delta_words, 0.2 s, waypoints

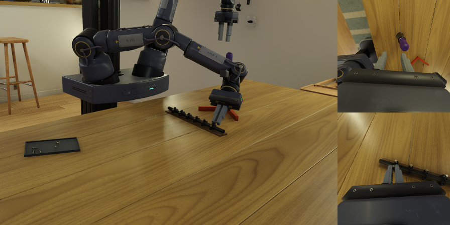R 188 364 1084, -38 65 -66, -87 0 50, 6. L 267 115 1566, -1 100 0, 59 1 -81, 38. Base. Camera 397, 1 30 95, 100 -5 0

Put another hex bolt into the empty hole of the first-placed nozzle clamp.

R away 1 tipaway 0 close 6 L right 0 cw 1 B500501500
